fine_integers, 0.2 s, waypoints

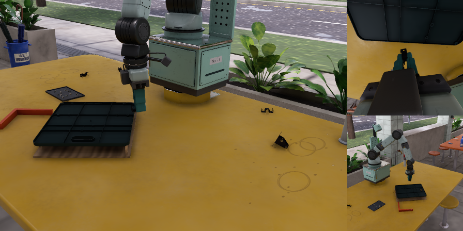R 384 139 100, -6 4 -100, -51 -86 0, 14. Camera 1030 854 479, -69 -61 -39, -67 74 2
38373,13872,9980,-30049,8291,1097,1360

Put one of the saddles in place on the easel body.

38274,10255,9680,-28899,11485,1050,382
